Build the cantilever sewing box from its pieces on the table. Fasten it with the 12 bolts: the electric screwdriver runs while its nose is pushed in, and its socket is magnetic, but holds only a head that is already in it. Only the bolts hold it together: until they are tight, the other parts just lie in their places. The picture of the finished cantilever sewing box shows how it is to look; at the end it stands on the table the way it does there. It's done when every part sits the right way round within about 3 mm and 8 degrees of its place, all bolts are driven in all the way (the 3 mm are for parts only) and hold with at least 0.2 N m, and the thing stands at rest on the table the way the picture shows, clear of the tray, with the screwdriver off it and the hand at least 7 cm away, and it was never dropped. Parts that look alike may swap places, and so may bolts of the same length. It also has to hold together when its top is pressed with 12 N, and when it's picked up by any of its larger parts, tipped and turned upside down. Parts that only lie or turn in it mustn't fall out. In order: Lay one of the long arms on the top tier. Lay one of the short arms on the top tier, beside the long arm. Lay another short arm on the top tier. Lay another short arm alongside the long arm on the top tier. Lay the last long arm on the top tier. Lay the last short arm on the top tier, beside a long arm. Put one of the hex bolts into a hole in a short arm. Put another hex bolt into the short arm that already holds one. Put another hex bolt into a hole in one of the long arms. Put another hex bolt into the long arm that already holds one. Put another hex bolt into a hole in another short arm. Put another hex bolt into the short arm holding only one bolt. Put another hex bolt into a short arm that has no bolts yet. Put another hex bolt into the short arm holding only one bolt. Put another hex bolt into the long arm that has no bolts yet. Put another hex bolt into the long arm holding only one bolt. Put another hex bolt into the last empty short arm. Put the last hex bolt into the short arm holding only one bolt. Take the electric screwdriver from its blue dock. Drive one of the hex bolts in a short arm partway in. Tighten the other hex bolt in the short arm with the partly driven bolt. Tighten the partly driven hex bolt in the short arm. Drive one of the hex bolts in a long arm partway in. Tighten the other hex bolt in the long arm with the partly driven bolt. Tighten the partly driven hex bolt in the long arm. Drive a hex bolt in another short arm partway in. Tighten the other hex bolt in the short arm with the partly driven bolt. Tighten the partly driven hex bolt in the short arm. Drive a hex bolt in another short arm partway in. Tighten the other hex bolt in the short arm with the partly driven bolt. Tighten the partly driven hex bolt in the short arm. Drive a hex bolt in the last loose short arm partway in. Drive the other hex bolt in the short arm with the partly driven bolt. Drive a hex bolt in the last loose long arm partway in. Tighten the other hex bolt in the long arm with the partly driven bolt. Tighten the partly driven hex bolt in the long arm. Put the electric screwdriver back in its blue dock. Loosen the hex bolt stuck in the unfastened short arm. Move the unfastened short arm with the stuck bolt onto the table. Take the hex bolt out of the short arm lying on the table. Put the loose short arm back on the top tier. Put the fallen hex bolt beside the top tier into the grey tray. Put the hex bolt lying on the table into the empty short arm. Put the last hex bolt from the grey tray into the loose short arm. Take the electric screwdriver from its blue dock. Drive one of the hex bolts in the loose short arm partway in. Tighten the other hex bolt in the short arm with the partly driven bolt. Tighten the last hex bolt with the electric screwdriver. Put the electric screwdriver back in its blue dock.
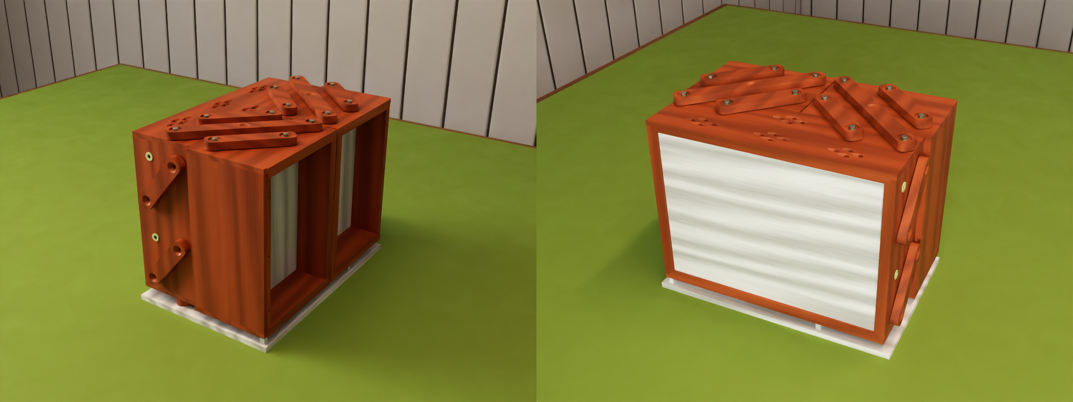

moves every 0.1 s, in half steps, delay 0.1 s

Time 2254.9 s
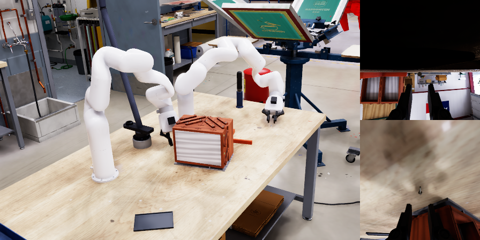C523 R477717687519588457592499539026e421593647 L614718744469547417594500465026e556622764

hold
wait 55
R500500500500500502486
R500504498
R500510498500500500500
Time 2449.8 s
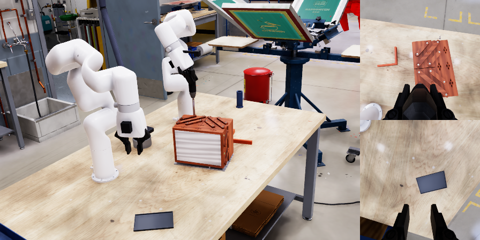C523 R447658557501600500598499479034e378589639 L503631677546586478455501411032e487594796

hold
hold
L500488500
L498478500
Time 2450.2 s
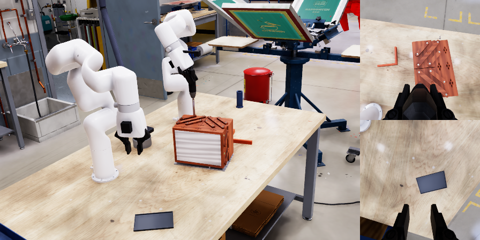C523 R447658557501600500598499479034e378589639 L503631677546586478455501411032e487594796

L492468497
L481470492
L462478480
L439484470
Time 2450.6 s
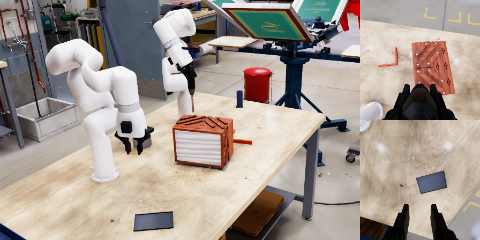C523 R447658557501600500598499479034e378589639 L502627676546586478455502411032e487593794

L435494468
L447496475
L472496485
L487498493
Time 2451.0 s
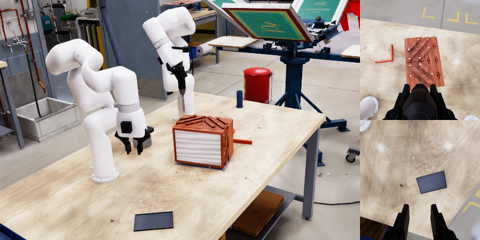C523 R447658557501600500598499479034e378589639 L490624671546586478455502411032e486590787

hold
hold
hold
hold
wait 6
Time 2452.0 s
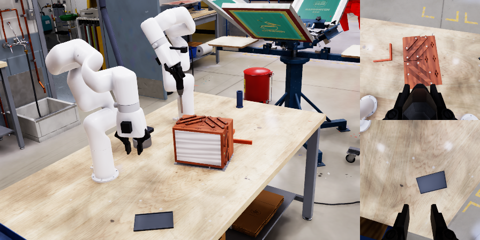C523 R446658557501600500598499479034e378589639 L489624670546586478455502411032e486590785

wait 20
L498502500
L498506500
L496512502
L496514502
L496512500
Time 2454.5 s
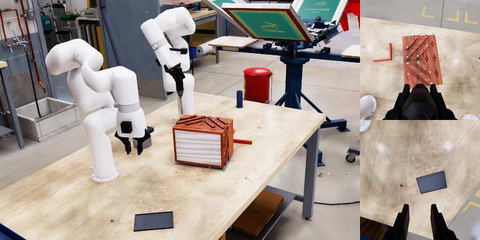C523 R447658557501600500598499479034e378589639 L488626670546586478455502411032e486590786

L500508500
L500506500
L500506500
L500504500
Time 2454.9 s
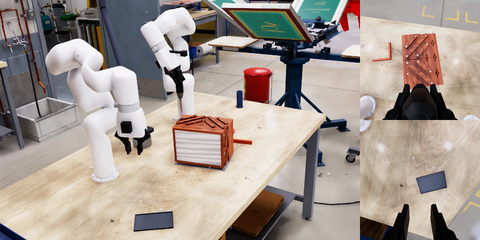C523 R447658557501600500598499479034e378589639 L488629670546586478455502411032e486590786

hold
L500500500
hold
L498500500
L498502500
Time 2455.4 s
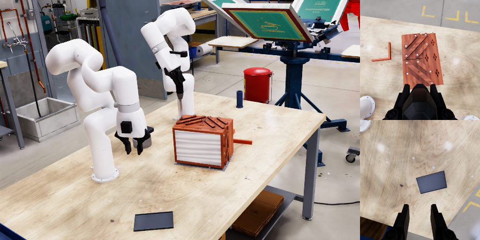C523 R447658557501600500598499479034e378589639 L488629670546586478455502411032e486590786

hold
L500502500
hold
L500500502
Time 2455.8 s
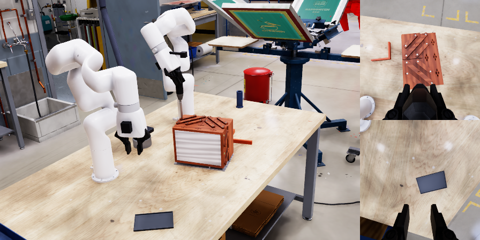C523 R447658557501600500598499479034e378589639 L488630670546586478455502411032e486590786

L500500502
hold
L500502500
hold
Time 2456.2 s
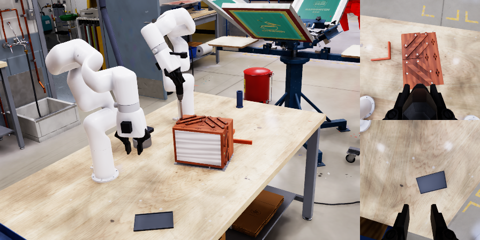C523 R447658557501600500598499479034e378589639 L488631670546586478455501411032e486590787

hold
L500502500
hold
hold
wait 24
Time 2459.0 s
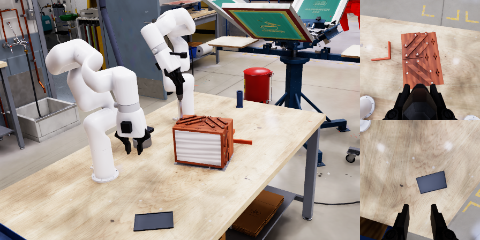C523 R447658557501600500598499479034e378589639 L488631670546586478455502411032e486590787

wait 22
L502504500
L500508502
L500514504
L500514504
L500514504
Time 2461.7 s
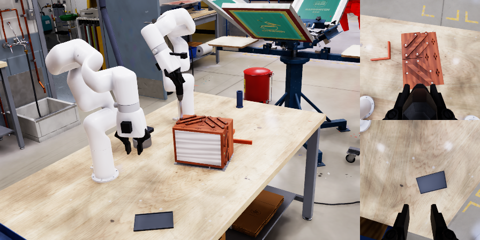C523 R447658557501600500598499479034e378589639 L488631670546586478455501411032e486590787

hold
hold
hold
hold
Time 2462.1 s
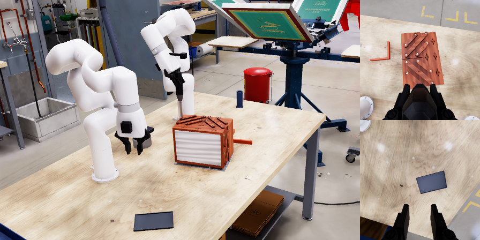C523 R447658557501600500598499479034e378589639 L488632671546586477455500411032e486590788

hold
L502512500
hold
L502512502
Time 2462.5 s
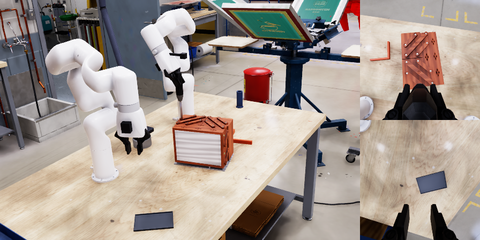C523 R447658557501600500598499479034e378589639 L488632671546586477455500411032e486590788

L502512502
L502510502
L502506500
L500500500
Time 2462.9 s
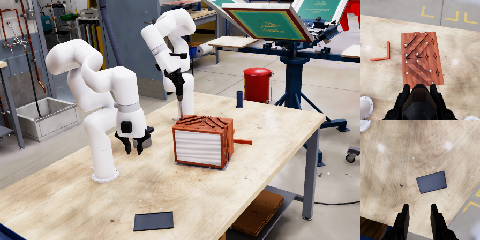C523 R447658557501600500598499479034e378589639 L488632671546586477455500411032e486590788

L500498498
hold
hold
L500502500
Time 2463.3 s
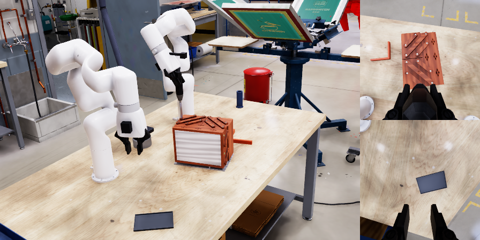C523 R447658557501600500598499479034e378589639 L488631670546586478455501411032e486590787

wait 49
L502506502
L502510502
L502514502
L502516502
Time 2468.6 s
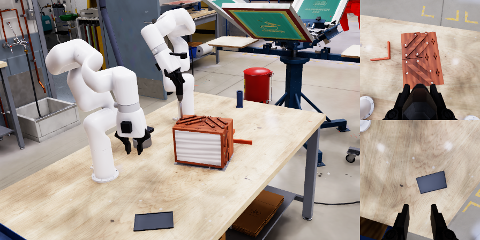C523 R447658557501600500598499479034e378589639 L488631670546586477455501411032e486590788

L502514502
hold
hold
hold
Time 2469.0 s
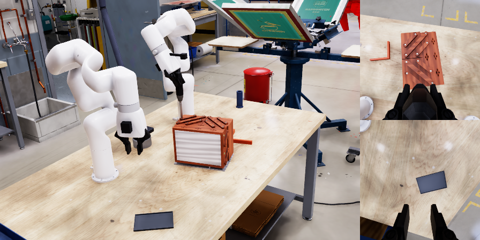C523 R447658557501600500598499479034e378589639 L488632671546586477455501411032e486590788

hold
L502512500
hold
hold
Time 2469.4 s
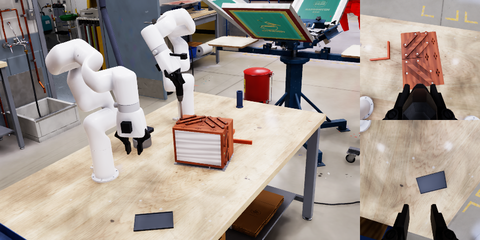C523 R447658557501600500598499479034e378589639 L488632671546586477455501411032e486590788

hold
hold
L502512502
hold
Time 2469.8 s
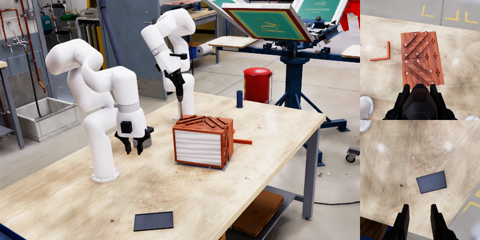C523 R447658557501600500598499479034e378589639 L488632670546586477455501411032e486590788

L502508500
L502502498
L502498498
L502498500
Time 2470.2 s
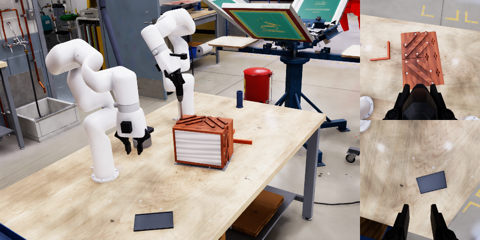C523 R447658557501600500598499479034e378589639 L488632670546586478455501411032e486590787

hold
hold
hold
L500502500
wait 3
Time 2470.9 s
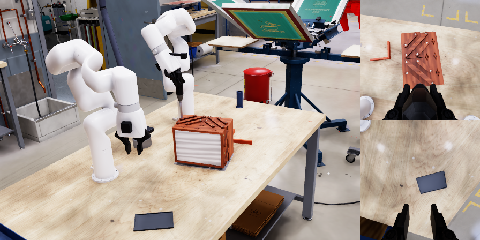C523 R447658557501600500598499479034e378589639 L488631670546586478455501411032e486590787

hold
L502508500
L502514502
L502514502
L500512504
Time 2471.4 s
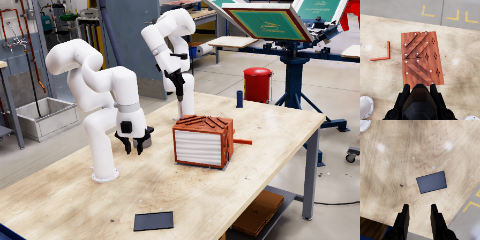C523 R447658557501600500598499479034e378589639 L488632670546586477455501411032e486590787

L502512502
L502512502
hold
hold
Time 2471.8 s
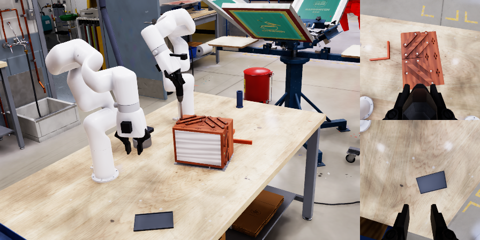C523 R447658557501600500598499479034e378589639 L488633671546586477455501411032e486590788

hold
hold
hold
L502512500
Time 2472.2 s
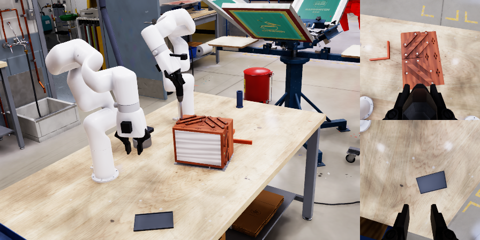C523 R447658557501600500598499479034e378589639 L488633671546586477455501411032e486590788

hold
hold
hold
hold
